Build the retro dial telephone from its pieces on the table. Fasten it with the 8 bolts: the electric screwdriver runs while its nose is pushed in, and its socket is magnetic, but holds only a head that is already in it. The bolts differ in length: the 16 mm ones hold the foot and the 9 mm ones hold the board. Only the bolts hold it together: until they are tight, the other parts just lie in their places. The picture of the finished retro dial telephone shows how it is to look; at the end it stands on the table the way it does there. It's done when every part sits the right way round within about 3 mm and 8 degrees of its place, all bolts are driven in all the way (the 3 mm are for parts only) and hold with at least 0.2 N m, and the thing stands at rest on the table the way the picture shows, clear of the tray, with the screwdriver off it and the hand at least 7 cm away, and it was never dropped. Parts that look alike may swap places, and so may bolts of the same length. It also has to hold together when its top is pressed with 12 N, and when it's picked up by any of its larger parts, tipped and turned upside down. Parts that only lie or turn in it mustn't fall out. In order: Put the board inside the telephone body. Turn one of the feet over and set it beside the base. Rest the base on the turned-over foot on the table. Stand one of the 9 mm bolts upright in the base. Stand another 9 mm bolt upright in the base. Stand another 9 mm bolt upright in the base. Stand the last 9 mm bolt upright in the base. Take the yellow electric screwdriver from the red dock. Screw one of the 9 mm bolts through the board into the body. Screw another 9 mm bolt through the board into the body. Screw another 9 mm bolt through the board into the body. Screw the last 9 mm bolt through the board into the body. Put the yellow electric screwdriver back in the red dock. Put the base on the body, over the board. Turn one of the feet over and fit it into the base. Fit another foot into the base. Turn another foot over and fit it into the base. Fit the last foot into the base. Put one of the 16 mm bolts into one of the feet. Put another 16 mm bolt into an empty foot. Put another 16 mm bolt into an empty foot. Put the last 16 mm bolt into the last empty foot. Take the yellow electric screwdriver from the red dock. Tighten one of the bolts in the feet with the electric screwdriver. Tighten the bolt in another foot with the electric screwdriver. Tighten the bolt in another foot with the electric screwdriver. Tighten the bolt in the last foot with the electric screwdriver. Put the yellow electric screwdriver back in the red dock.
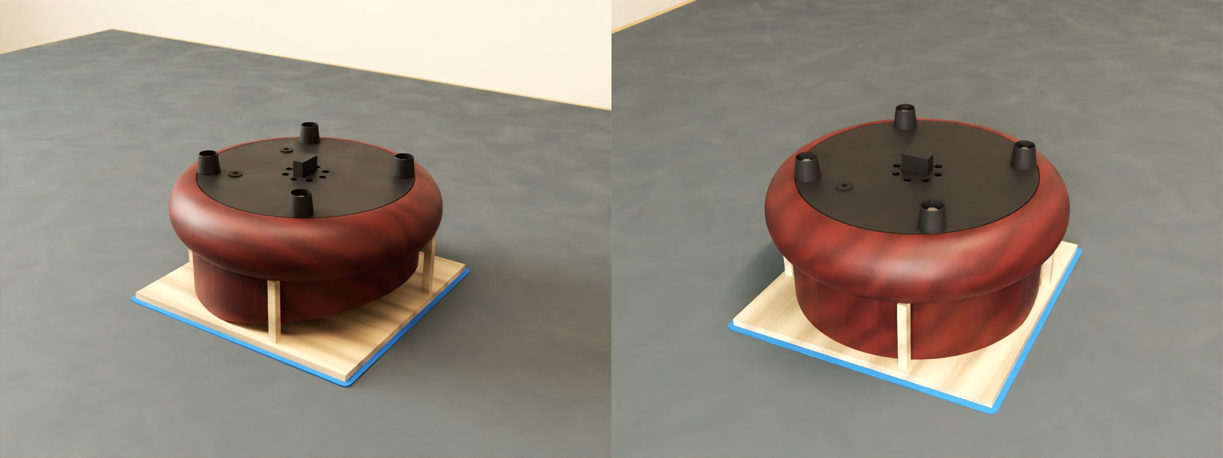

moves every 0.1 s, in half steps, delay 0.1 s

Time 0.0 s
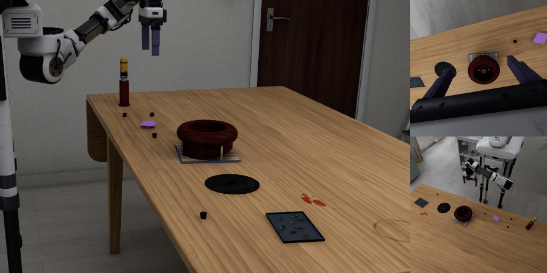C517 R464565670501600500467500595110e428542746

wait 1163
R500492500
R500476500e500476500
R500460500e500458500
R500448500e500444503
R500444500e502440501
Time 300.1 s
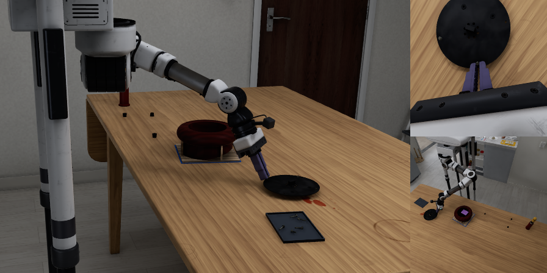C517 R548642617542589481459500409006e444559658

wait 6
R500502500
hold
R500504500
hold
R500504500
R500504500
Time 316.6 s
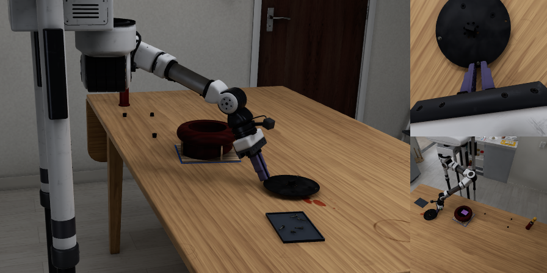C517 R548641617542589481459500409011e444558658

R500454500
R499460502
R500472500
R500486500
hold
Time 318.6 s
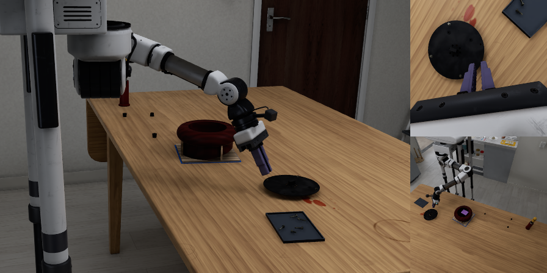C517 R547632598542589481459500409011e441553636

B483458500
B483458500
B483459500
B484461500
B485464500
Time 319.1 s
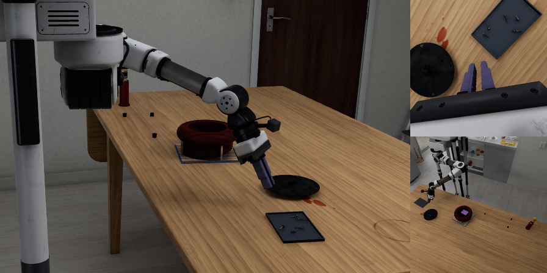C517 R546632576542589482459500409011e440553616

B487468500
B489472500
B491478500
B493483500
B496490500
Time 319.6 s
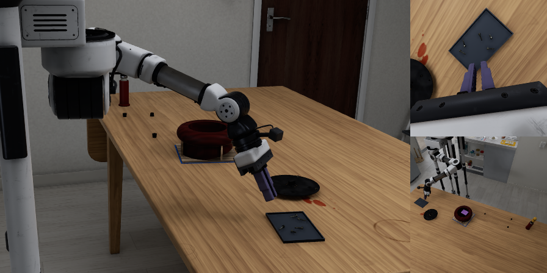C517 R545632557542589482459501409011e439553597

B499496500
hold
hold
hold
hold
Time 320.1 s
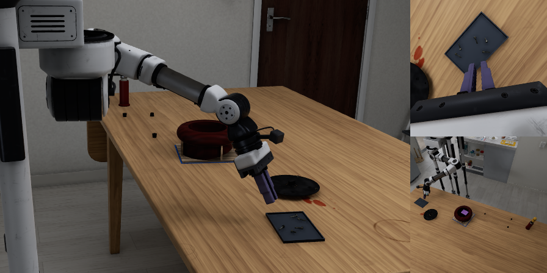C517 R545632556542589481459500409011e439553596

hold
hold
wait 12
R501500498498500499500
R504502495498498496504
R509502489495494490500
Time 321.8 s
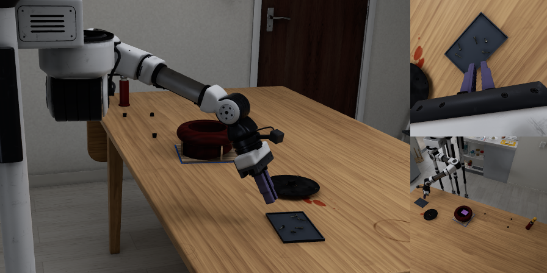C517 R546632556543588481459500409011e439554596

R516504482493492483500
R522506477491490477500
R525508474491488474497
R525508471489486472500
R526508470489486470500
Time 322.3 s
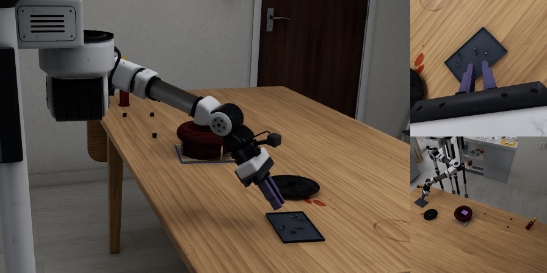C517 R551634550560578480467501405015e434568595

R526506470491486468500
R524506473492486469500
R518512476494488476500
R513520485496492483500
R507526492498496490500
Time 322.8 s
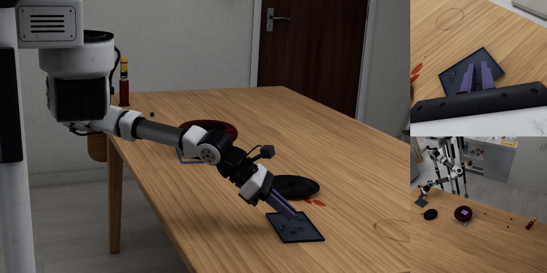C517 R557636543579559483479500402012e426596586

R501526498500498494500
R500518500
hold
R500502500
hold
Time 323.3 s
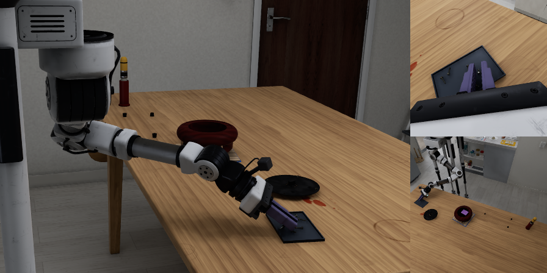C517 R557641542581556484480501402012e425600584

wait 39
R500502503
R502504504
R502508504
R502510504
R500510503
R500508500
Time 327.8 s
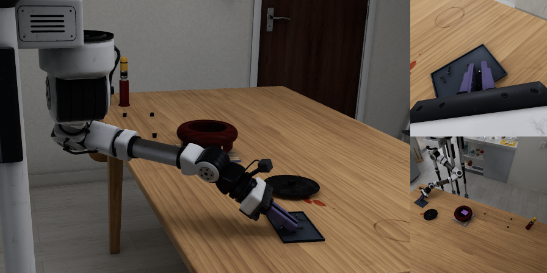C517 R558642543581556484480501402012e425600583

R500506500
R500506500
hold
hold
hold
